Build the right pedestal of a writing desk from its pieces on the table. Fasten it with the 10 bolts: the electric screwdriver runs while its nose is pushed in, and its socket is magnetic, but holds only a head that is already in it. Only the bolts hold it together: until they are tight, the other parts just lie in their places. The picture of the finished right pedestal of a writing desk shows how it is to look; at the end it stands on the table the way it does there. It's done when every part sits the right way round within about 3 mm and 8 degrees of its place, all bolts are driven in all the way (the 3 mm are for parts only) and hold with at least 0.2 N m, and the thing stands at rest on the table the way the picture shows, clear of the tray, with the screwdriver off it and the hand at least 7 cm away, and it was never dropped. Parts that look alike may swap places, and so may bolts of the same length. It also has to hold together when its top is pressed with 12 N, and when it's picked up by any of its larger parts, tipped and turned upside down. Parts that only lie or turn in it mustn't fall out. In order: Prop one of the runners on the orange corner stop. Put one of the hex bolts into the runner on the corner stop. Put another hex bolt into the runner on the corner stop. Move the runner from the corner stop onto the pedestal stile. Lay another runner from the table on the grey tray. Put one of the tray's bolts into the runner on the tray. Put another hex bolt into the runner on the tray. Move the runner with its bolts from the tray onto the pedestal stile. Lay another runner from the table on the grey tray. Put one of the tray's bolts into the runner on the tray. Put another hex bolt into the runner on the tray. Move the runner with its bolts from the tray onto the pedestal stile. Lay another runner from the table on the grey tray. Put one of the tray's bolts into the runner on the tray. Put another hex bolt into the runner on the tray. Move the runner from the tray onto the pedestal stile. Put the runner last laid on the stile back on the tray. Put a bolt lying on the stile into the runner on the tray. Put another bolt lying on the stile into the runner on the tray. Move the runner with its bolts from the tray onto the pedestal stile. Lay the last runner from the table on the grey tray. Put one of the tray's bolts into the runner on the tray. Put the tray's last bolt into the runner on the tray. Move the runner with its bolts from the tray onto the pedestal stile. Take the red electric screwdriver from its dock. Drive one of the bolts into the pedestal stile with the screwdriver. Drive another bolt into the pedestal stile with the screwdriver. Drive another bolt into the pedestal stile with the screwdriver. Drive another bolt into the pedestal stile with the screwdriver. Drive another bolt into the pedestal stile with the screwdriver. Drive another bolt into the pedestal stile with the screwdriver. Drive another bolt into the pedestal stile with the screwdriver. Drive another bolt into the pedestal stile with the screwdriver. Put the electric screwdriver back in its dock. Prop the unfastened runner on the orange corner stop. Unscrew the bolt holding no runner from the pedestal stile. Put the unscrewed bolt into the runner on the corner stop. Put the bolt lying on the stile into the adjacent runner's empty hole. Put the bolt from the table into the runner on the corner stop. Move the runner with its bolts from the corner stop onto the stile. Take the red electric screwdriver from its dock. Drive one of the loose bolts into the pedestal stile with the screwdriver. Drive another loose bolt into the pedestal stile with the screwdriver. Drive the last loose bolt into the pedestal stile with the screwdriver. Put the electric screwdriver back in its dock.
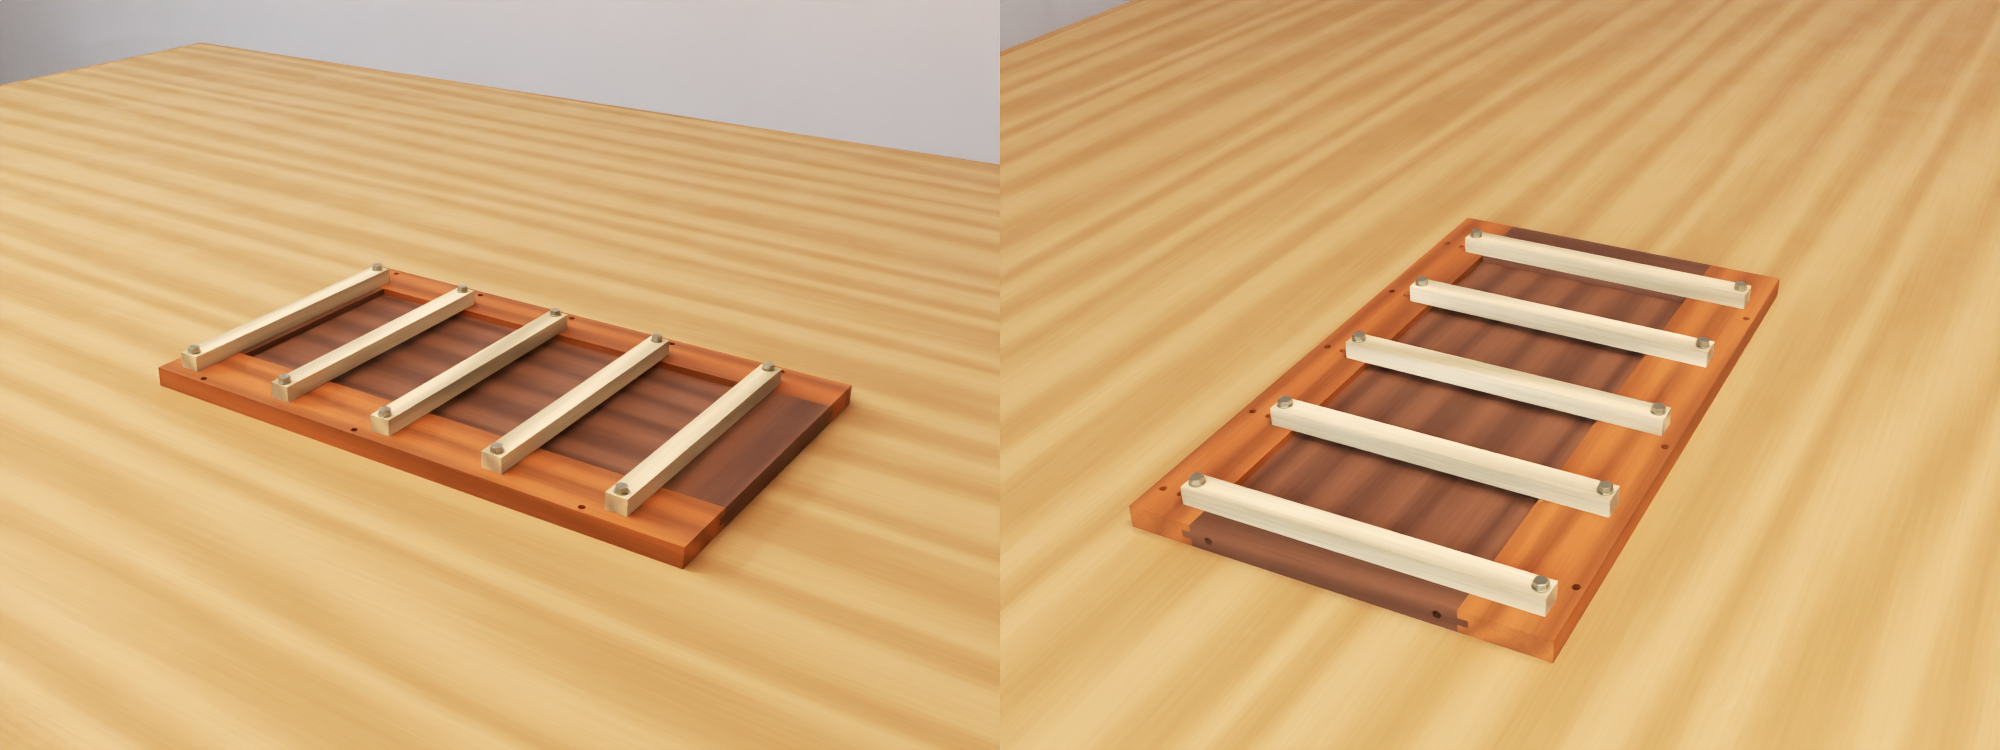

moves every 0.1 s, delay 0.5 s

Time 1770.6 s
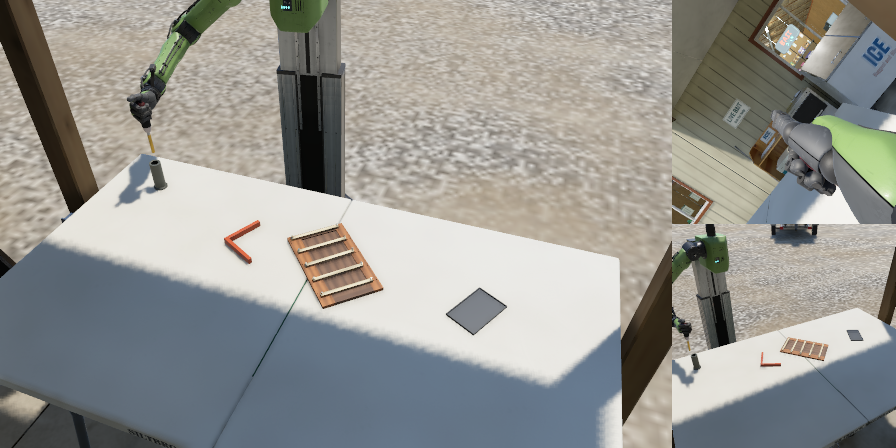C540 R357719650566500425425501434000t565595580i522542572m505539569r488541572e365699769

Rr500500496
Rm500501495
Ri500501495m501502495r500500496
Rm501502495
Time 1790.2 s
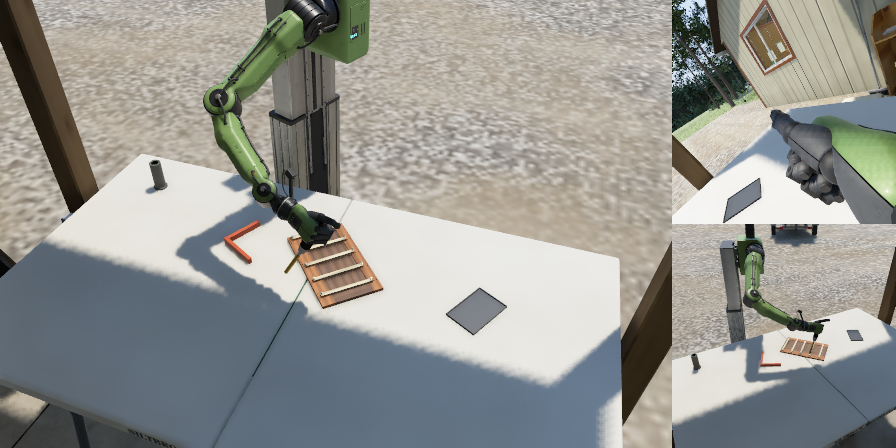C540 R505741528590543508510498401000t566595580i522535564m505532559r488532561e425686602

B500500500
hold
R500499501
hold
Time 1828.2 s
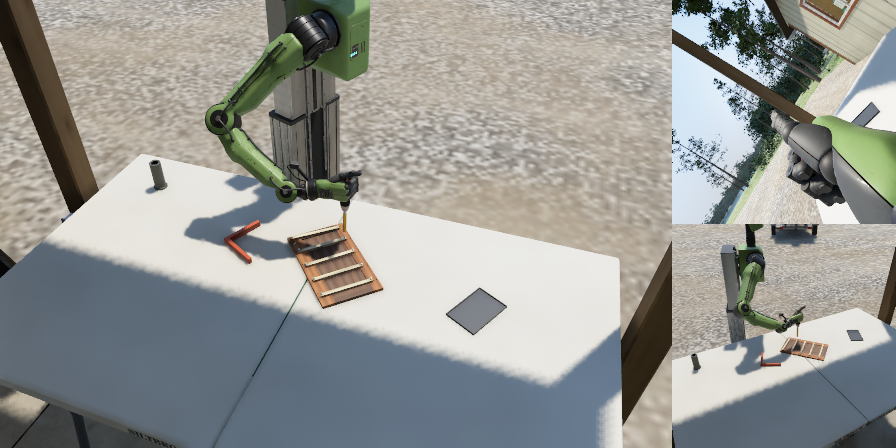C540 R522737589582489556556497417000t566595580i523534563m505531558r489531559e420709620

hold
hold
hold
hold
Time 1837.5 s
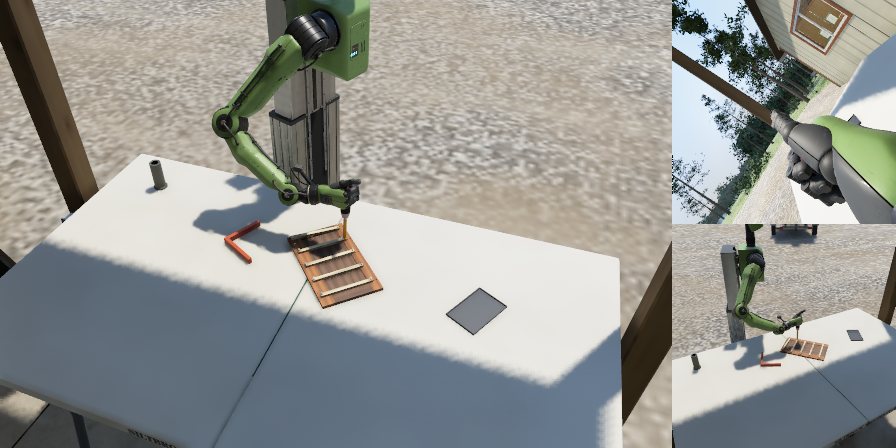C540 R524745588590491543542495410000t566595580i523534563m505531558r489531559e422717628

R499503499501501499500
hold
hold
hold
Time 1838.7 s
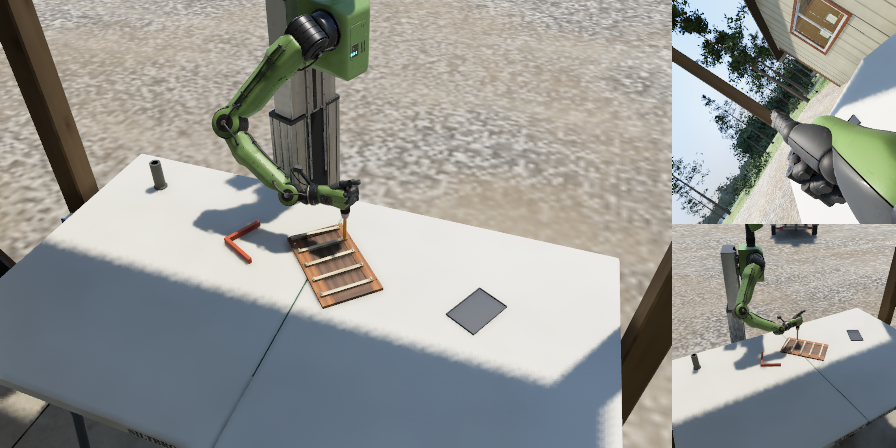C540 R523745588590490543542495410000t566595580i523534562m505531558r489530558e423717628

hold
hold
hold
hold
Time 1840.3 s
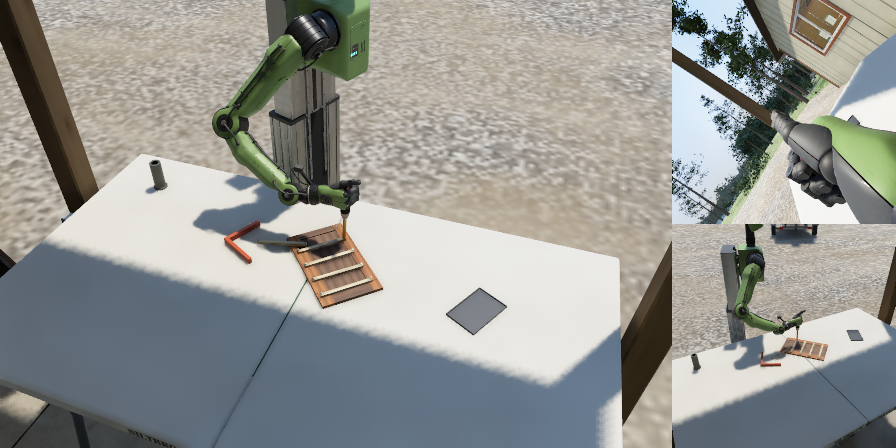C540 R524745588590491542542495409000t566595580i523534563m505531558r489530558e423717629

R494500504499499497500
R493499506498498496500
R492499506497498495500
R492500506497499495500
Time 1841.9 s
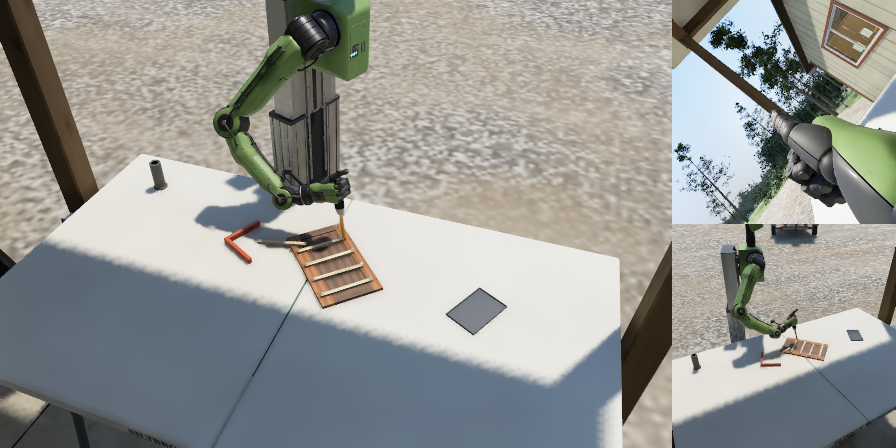C540 R516744597587485547542472414000t565595580i523534563m505531558r489530558e423719634

R496502506496501496500
R496502506497502497500
R496502506497503497500
R496502505497502497500
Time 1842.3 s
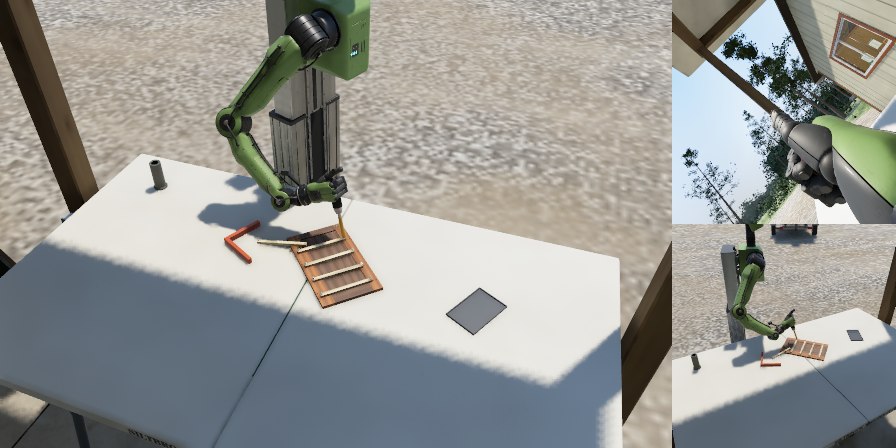C540 R513745600587482546538465414000t565595580i523534563m505531558r489530558e424720637

R497500504498500498500
R499496501499498500500
R501493499500497502500
R502492498501496503500
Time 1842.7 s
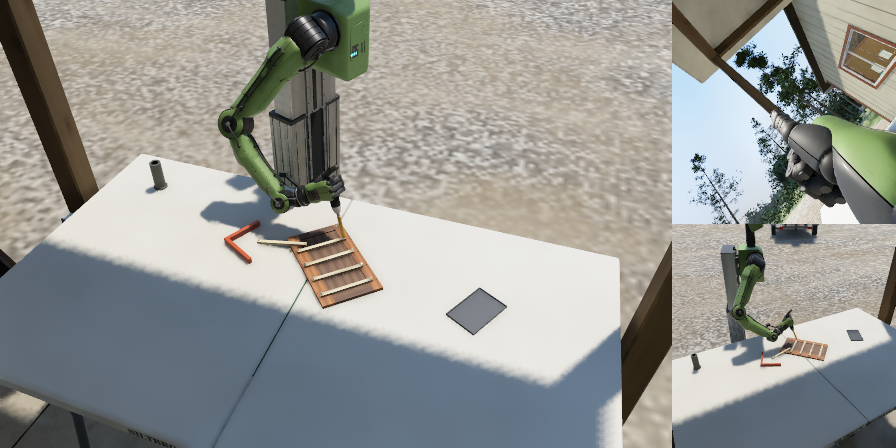C540 R511746602587480545533458416000t565595580i523534563m505531558r489530558e425722639

R502494499501497503500
hold
hold
hold
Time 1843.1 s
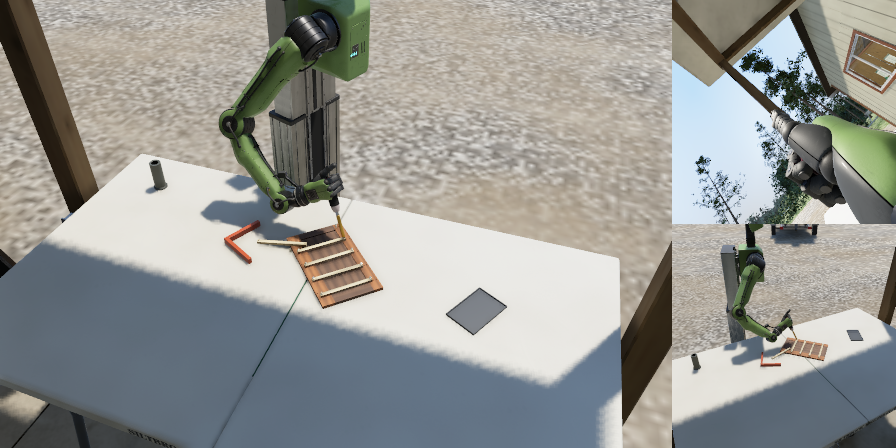C540 R511744603586479547535456417000t565595580i523534563m505531558r489530558e425722639

hold
hold
hold
hold
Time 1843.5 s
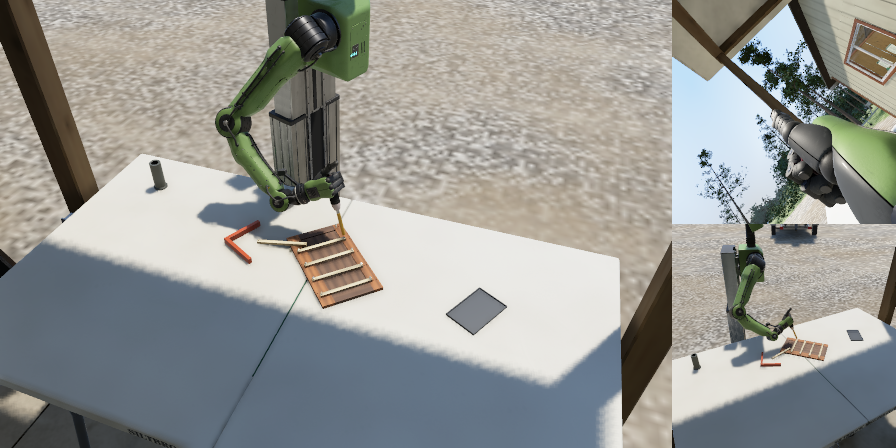C540 R511743603585481549538458418000t565595580i523534563m505531558r489530558e423720637

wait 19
R499497501498499500500
R497492503497497500500
R498487501497494501500
R503483493499491505500
R510483482502490508500
R518486472506493511500
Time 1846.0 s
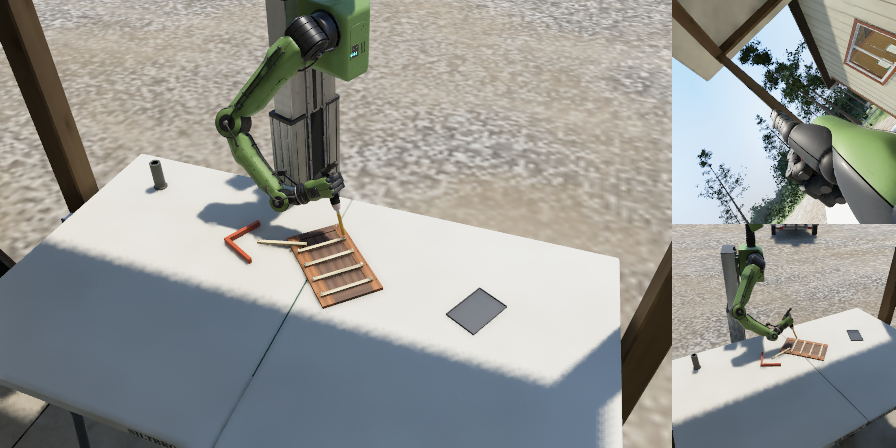C540 R511743603585481549538458418000t565595580i523534563m505531558r489530558e423720637

R524490466510497513500
R526493464512502513500
R525496463512506511500
R523501464511509508500
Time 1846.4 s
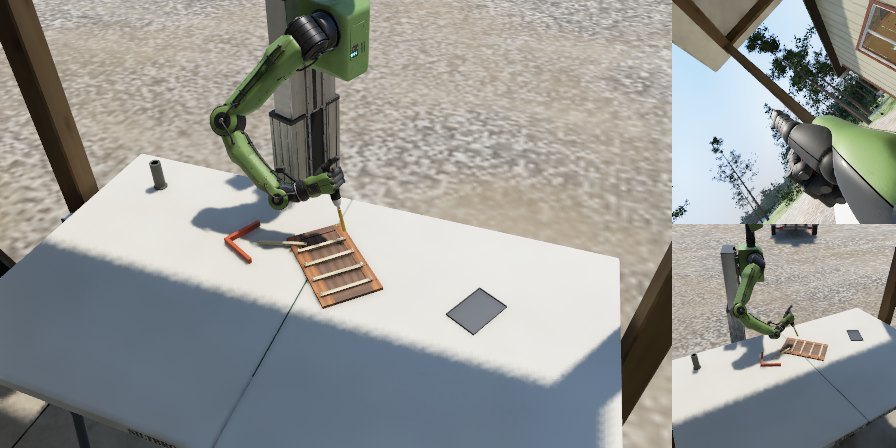C540 R512737600579486560551460424000t565595580i523534563m505531558r489530558e420714627

R518506469510511506500
R511511479507511504500
R506513488504509502500
R503512494501507501500
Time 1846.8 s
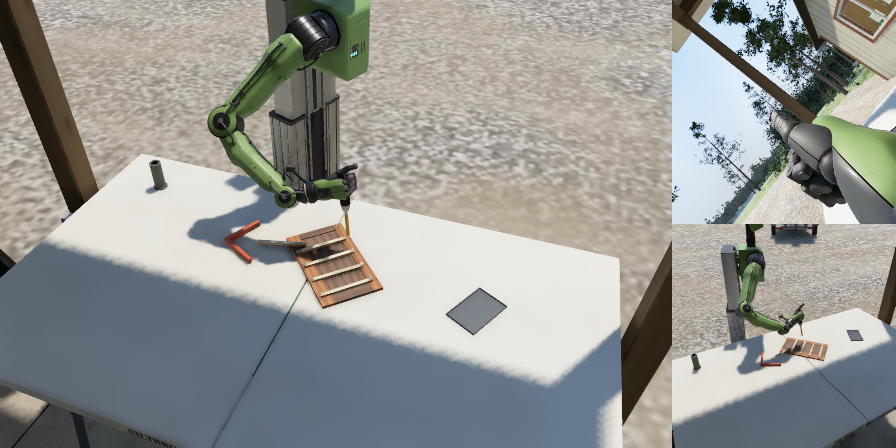C540 R523733584581490558556483419000t565595580i523534563m505531558r489530558e423710616

R502509497500505501500
hold
hold
hold
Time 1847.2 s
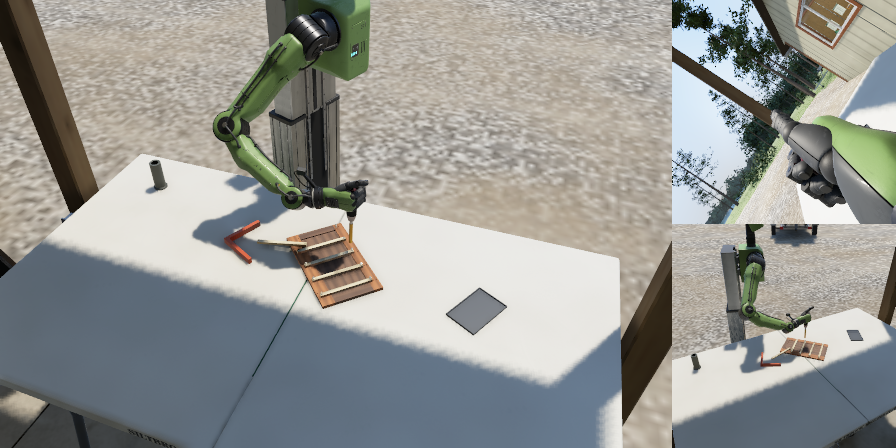C540 R528737574589489545544495411000t565595580i523534563m505531558r489530558e426715617

hold
hold
hold
hold
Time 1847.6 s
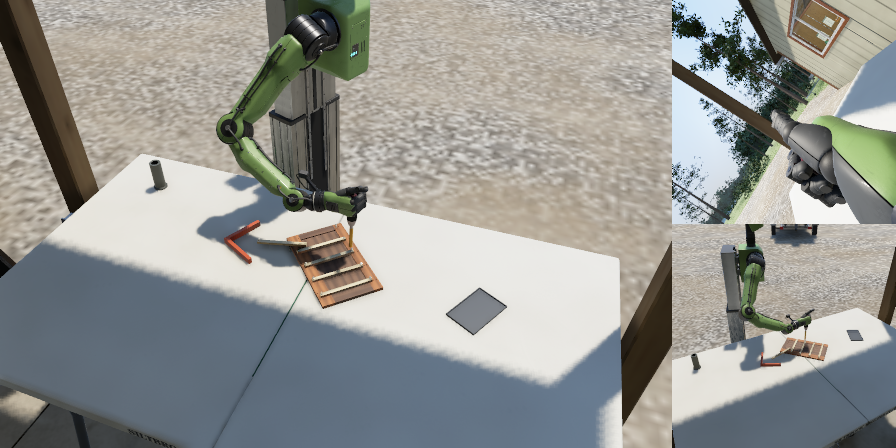C540 R528739573591489541541496409000t565595580i523534563m505531558r489530558e427717619

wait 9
R501502500500501499500
R502505500500502498500
R502504500500502499500
hold
R501499500499501500500
hold
hold
hold
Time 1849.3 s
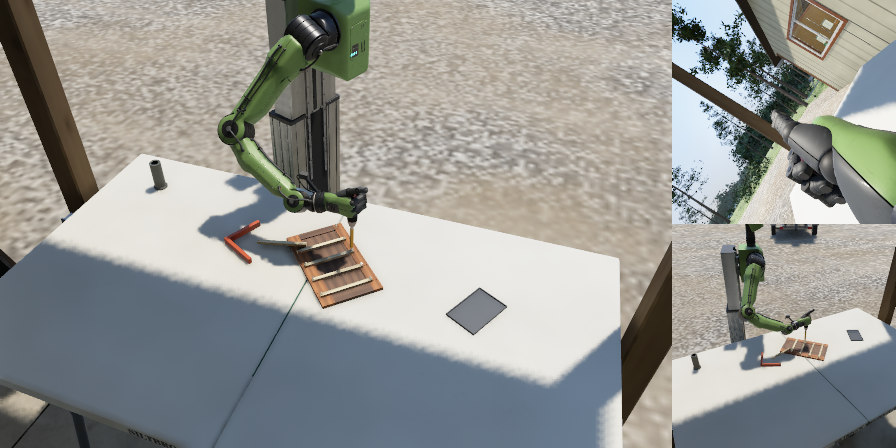C540 R529741573591487539539495408000t565595580i523534563m505531558r489530558e429719621

hold
hold
hold
hold
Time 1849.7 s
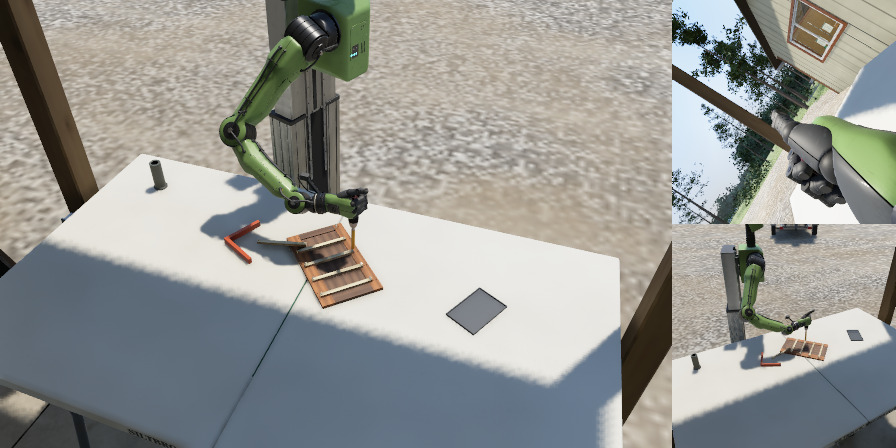C540 R529741572591487539538494408000t565595580i523534563m505531558r489530558e429720621

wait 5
R500500501
R499500501
R498501501
hold
R500501501
R500501500
R500501500500500500500
hold
hold
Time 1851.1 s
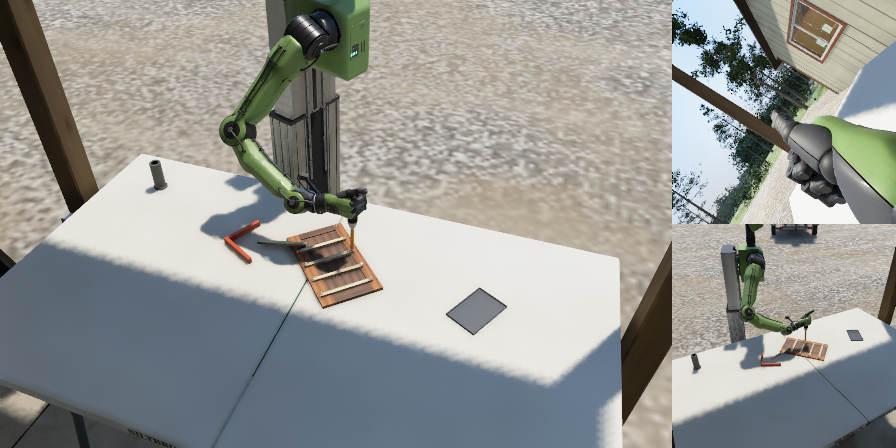C540 R528741573592487538538494408000t565595580i523534563m505531558r489530558e429719621

hold
hold
hold
hold
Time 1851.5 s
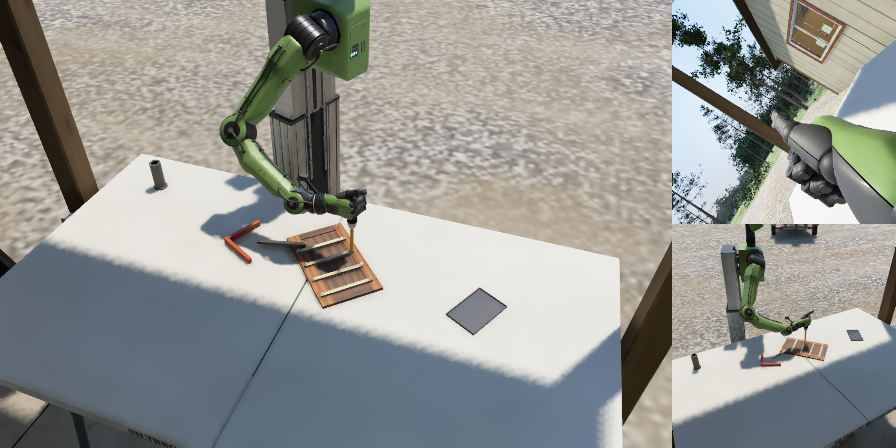C540 R528742573592487538537495407000t565595580i523534563m505531558r489530558e429720622

hold
hold
hold
hold
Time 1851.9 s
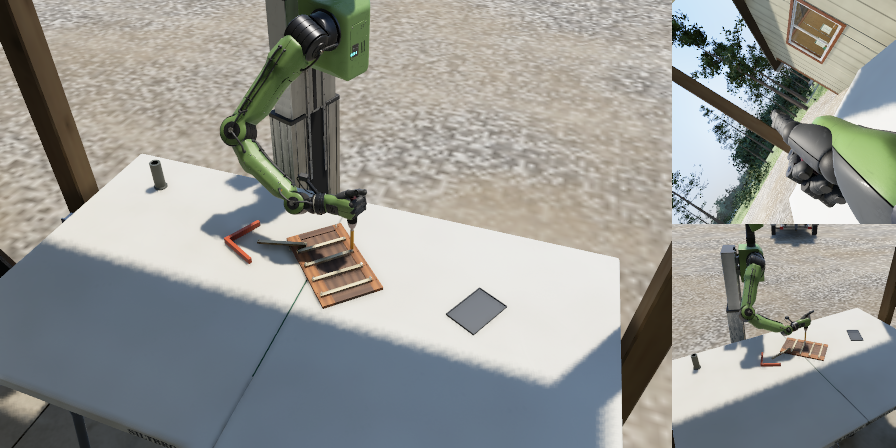C540 R528742573592487538537495407000t565595580i523534563m505531558r489530558e429720622

hold
hold
hold
hold
hold
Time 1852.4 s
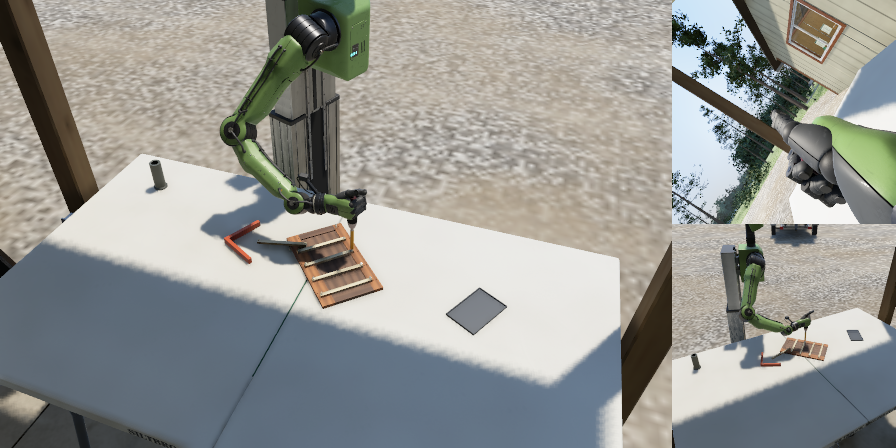C540 R528742573592487538537495407000t565595580i523534563m505531558r489530558e429720622

hold
hold
hold
R501500498
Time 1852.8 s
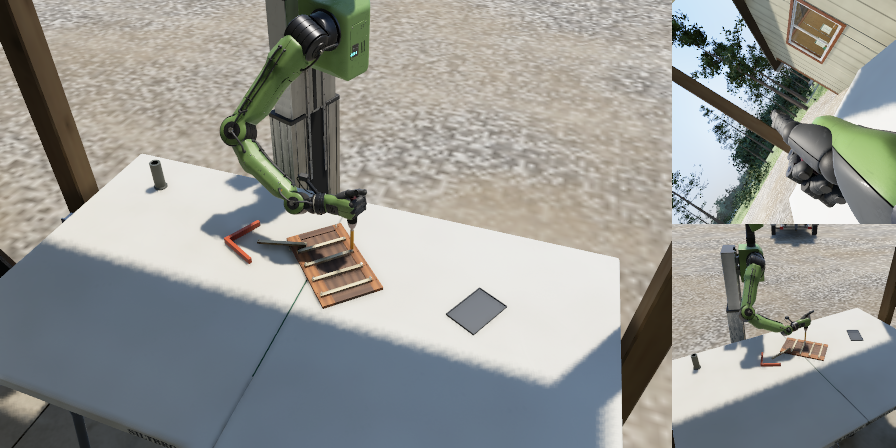C540 R528742573592487538537495407000t565595580i523534563m505531558r489530558e429720622

R501500497
R500500498500501500500
R500501499
hold
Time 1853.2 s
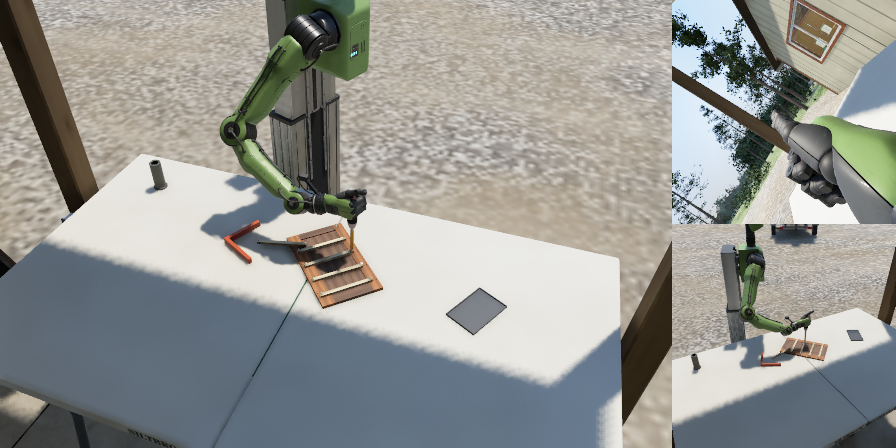C540 R528742573592487538537495407000t565595580i523534563m505531558r489530558e429720622

hold
hold
hold
hold
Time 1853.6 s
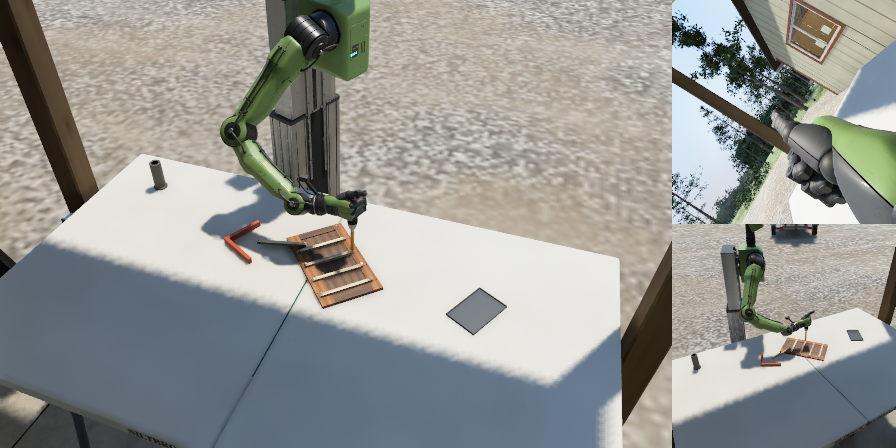C540 R528742572592486537537495407000t565595580i523534563m505531558r489530558e430720622

hold
hold
hold
hold
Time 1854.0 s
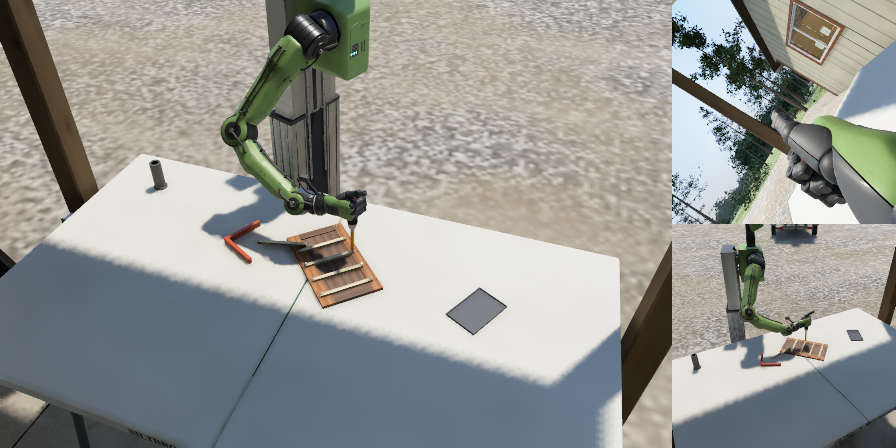C540 R528742572592486537536495407000t565595580i523534563m505531558r489530558e430720622

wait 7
R501501500500500500500
R502502499500501501500
R502503499
R500504500500501500500
R500504499
R499504499
R499504499500501500500
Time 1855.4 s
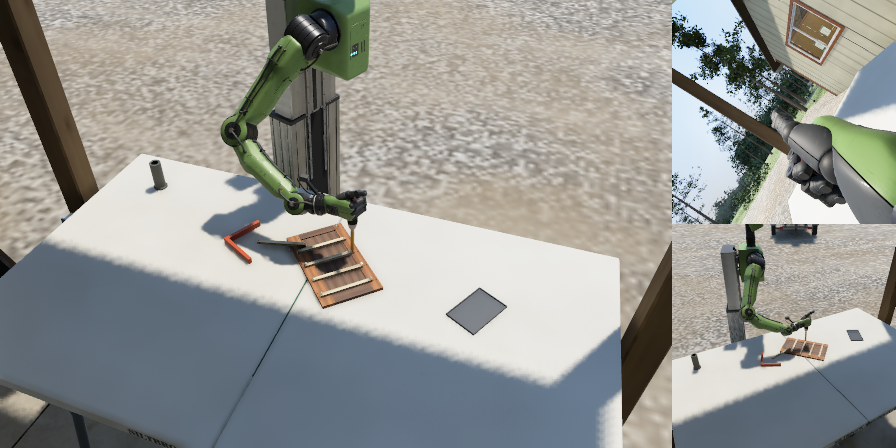C540 R529742572592486537536494407000t565595580i523534563m505531558r489530558e430720622

R499504499
R499504499501501499500
hold
hold
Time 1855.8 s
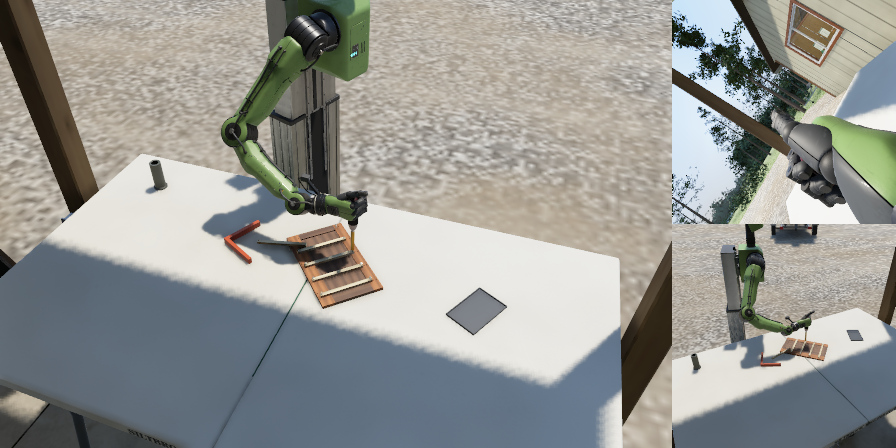C540 R529743572593488536535494407000t565595580i523534563m505531558r489530558e430721622

hold
R499504499501501499500
hold
hold
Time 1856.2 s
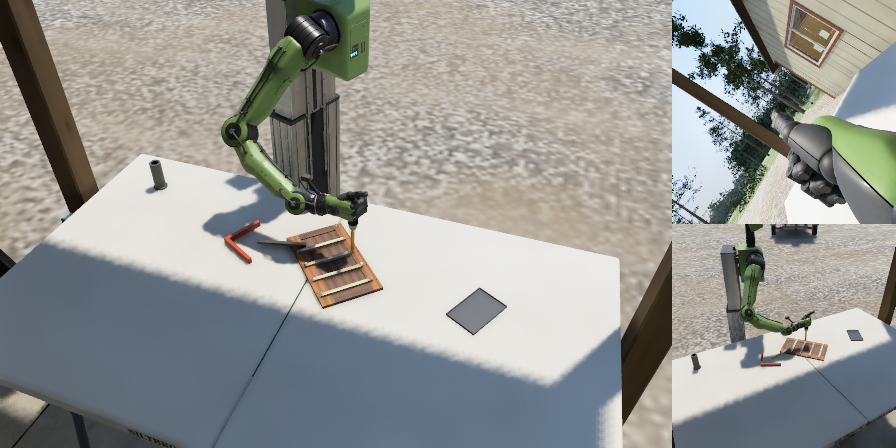C540 R529743572593488535534494406000t565595580i523534563m505531558r489530558e430721622

hold
hold
hold
R498503499501501499500
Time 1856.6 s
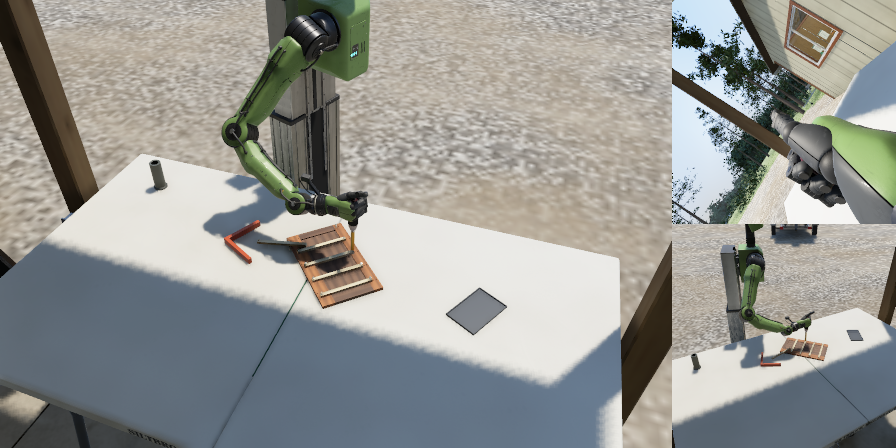C540 R529744572593488535534494406000t565595580i523534563m505531558r489530558e430722623

R498504499
hold
hold
hold
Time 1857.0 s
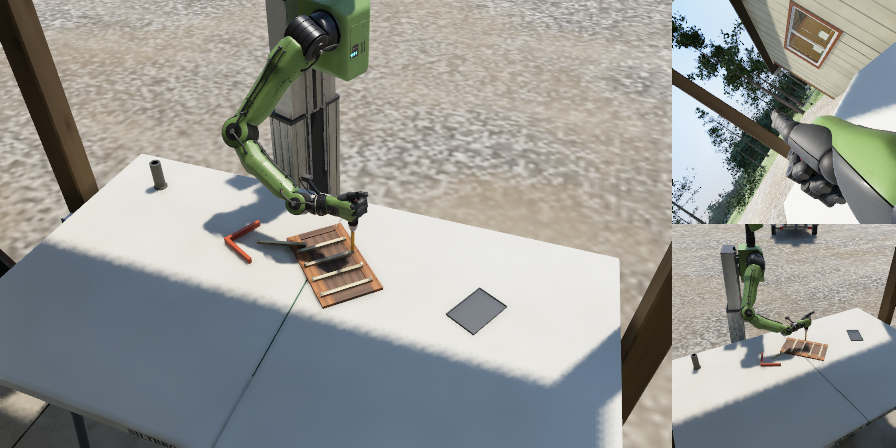C540 R529744572593488534534494406000t565595580i523534563m505531558r489530558e430722623

hold
hold
hold
hold
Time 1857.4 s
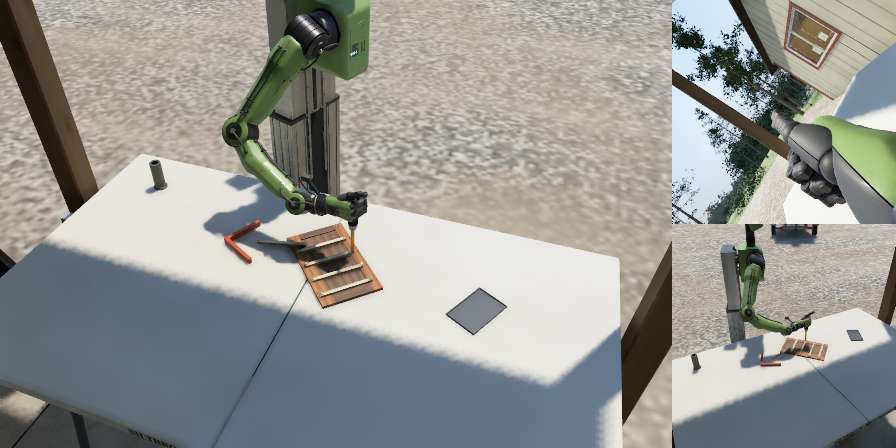C540 R529744572593488534533494406000t565595580i523534563m505531558r489530558e431721623

R499504498
hold
hold
hold
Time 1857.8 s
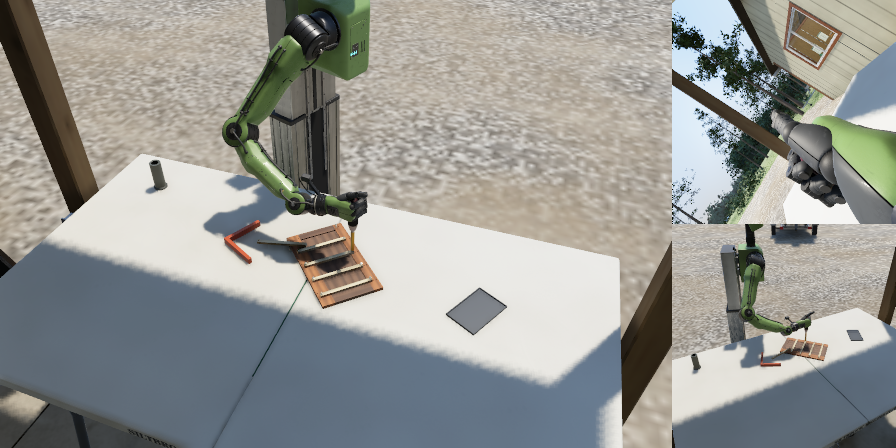C540 R529744572593488534533494406000t565595580i523534563m505531558r489530558e431721623

hold
hold
hold
hold
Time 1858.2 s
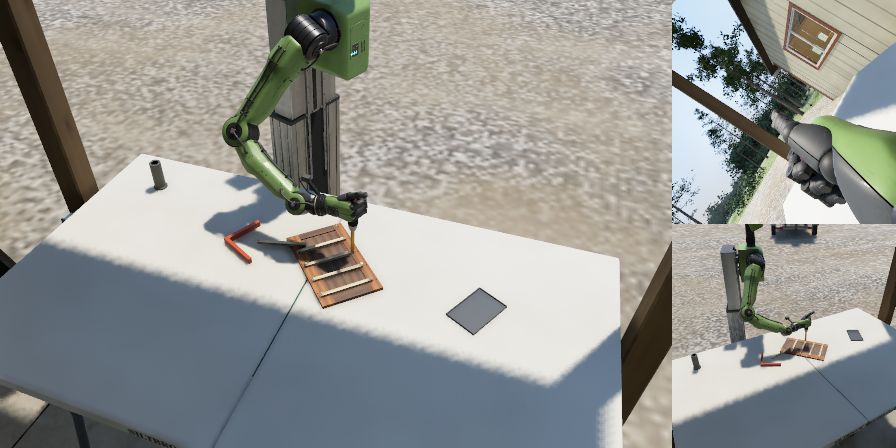C540 R529744571593488534533494406000t565595580i523534563m505531558r489530558e431722623

R499504499
hold
R499504499501501499500
hold
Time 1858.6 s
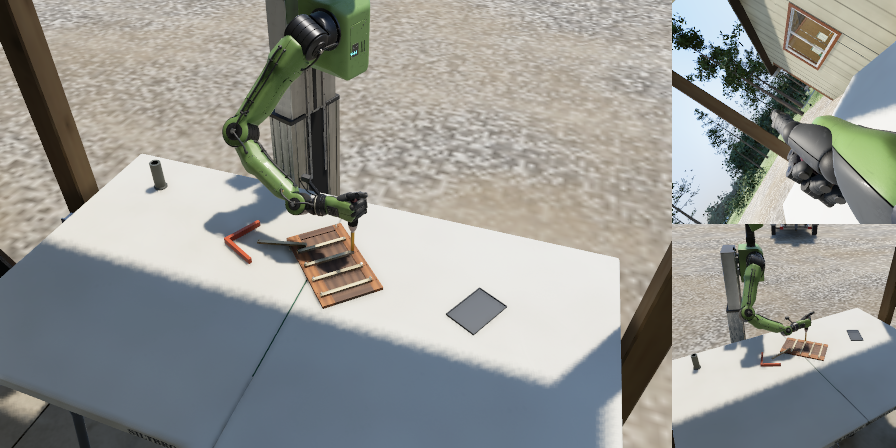C540 R529744571593488534533494406000t565595580i523534563m505531558r489530558e431722623

hold
hold
hold
hold
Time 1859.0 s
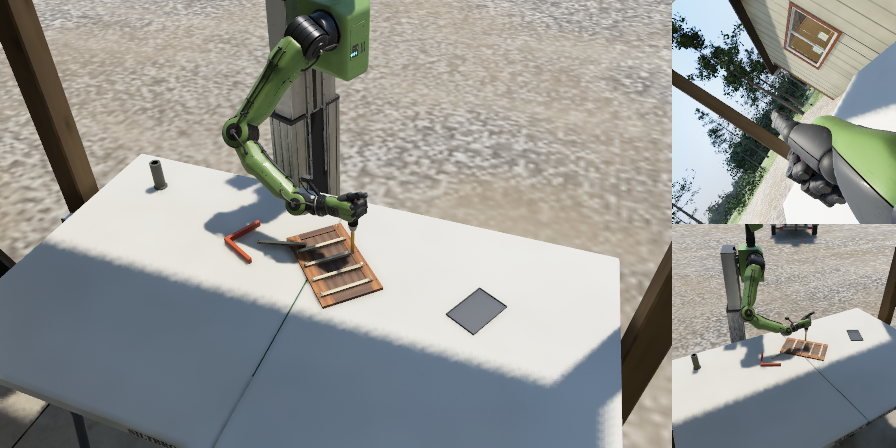C540 R529744571593488534533494406000t565595580i523534563m505531558r489530558e431722623

hold
hold
R499503498
hold
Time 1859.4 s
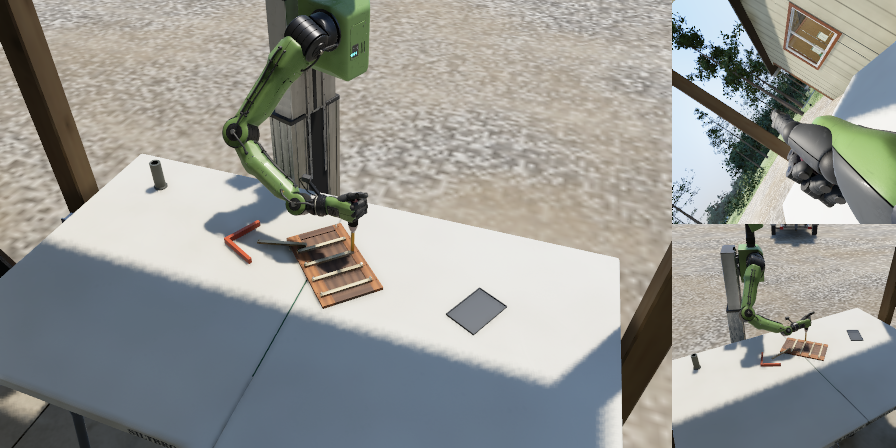C540 R529744571593488534533494406000t565595580i523534563m505531558r489530558e431722623

R498504499501501499500
hold
hold
hold
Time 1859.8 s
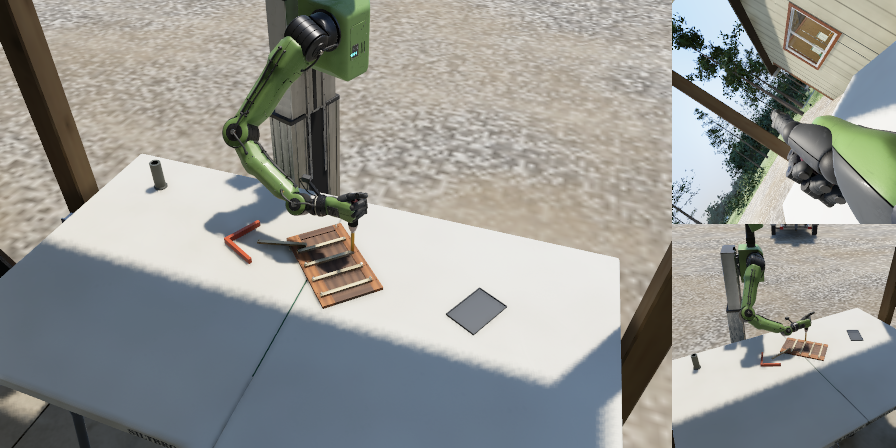C540 R529744571593488534533494406000t565595580i523534563m505531558r489530558e431722623

hold
hold
hold
R499504498
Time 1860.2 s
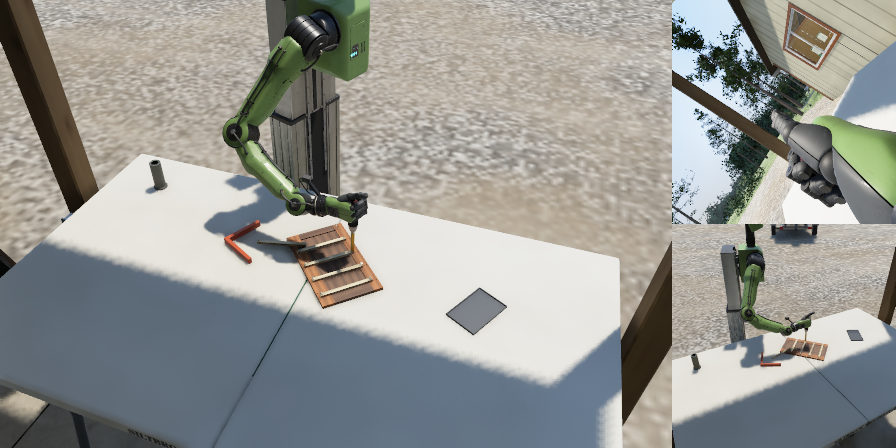C540 R529745571594488533533494406000t565595580i523534563m505531558r489530558e431722623

hold
R498504499501501499500
Rr499503495
hold
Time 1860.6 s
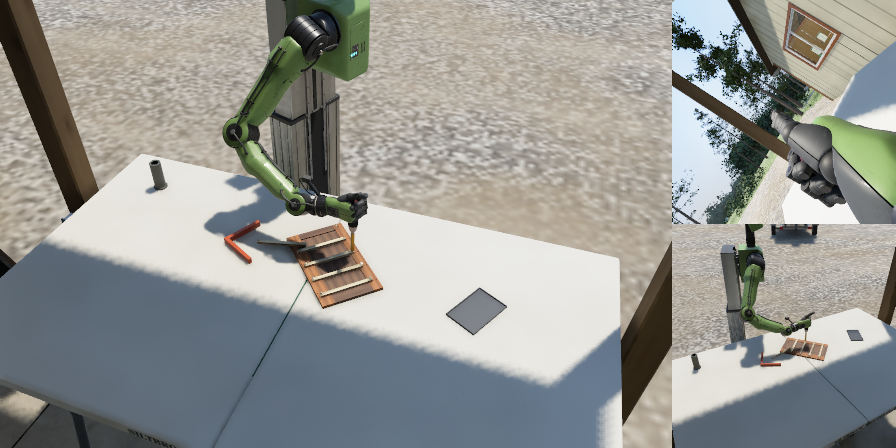C540 R529745571594488533533494406000t565595580i523534563m505531558r489530558e431722623

hold
hold
hold
hold
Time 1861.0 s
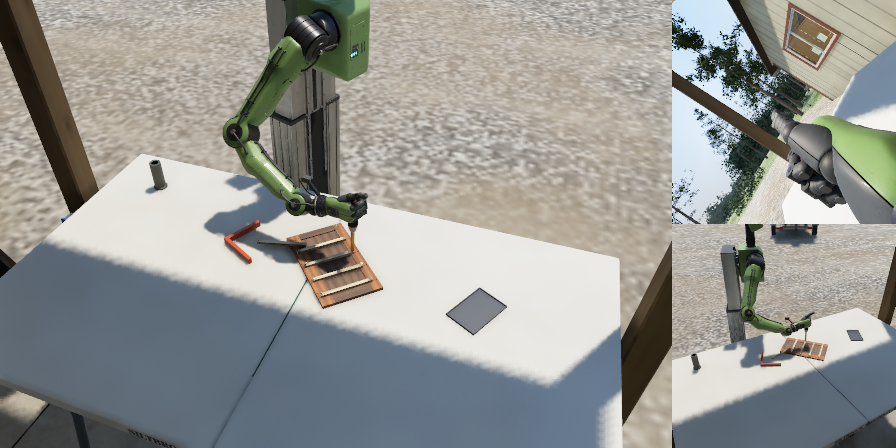C540 R529745571594488533533494406000t565595580i523534563m505531558r489530558e431722623

hold
hold
hold
hold
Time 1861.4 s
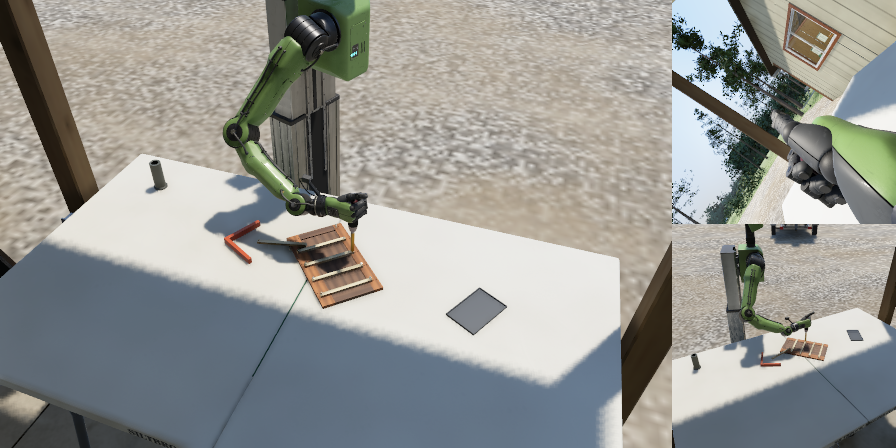C540 R529745571594489533533494406000t565595580i523534563m505531558r489530558e431722623

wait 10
R497503497502500498500
R496501495504500498500
R496500493505499497500
R496499492506498497500
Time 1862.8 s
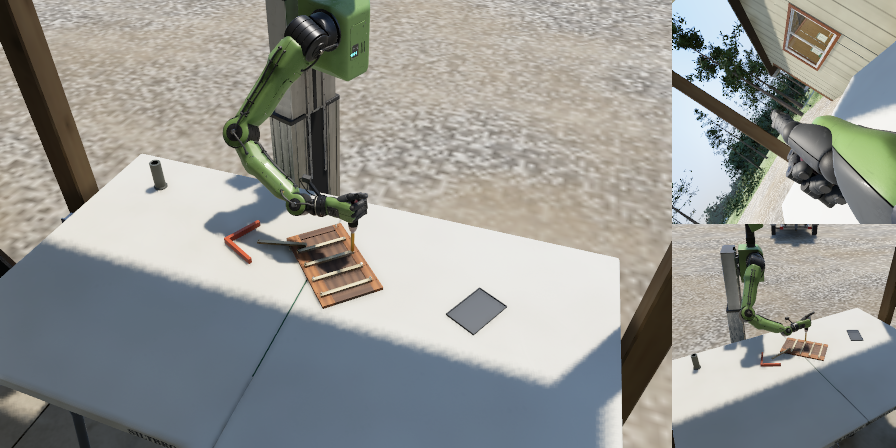C540 R529745571594489533533494406000t565595580i523534563m505531558r489530558e431722623

R496499491506498497500
R496499491506499497500
R496500492506500497500
R496500492505500498500
R496501492505499498500
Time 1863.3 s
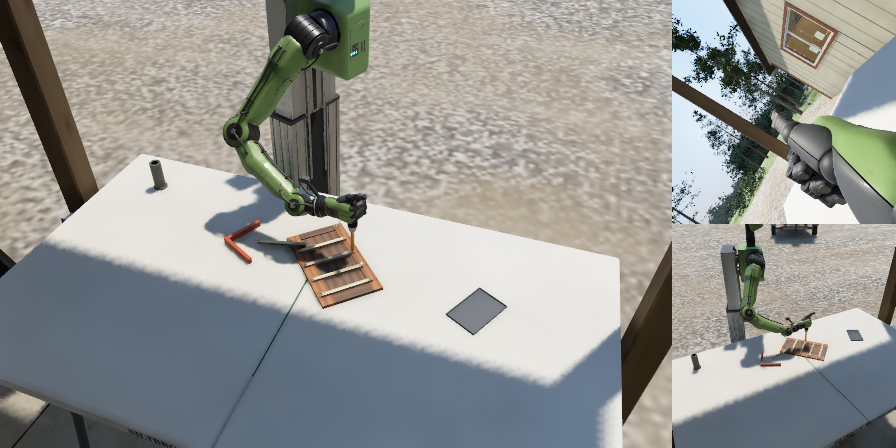C540 R529744570593486533533497406000t565595580i523534563m505531558r489530558e431722623

R496501491506499497500
R496501491506500497500
R496501492506500498500
R496502492506500498500
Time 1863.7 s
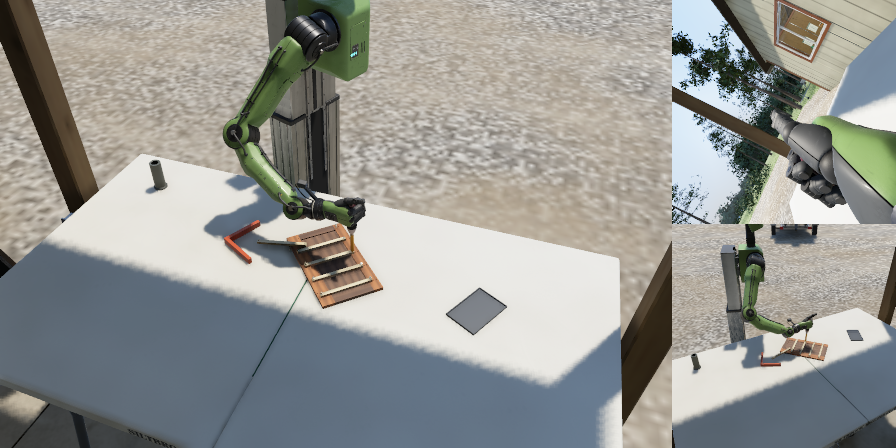C540 R527743566592480534535504407000t565595580i523534563m505531558r489530558e432721620

R496502491505500497500
R496503491506500497500
R496503491506500498500
R496503491506500498500
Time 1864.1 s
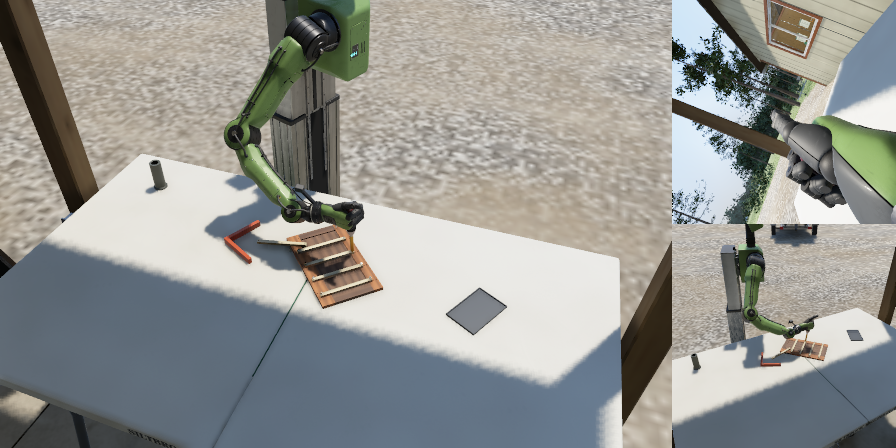C540 R526742563591474533537510407000t565595580i523534563m505531558r489530558e433721618

R496503492506500498500
R496503492506500498500
R496503491506500498500
R497503492505501498500
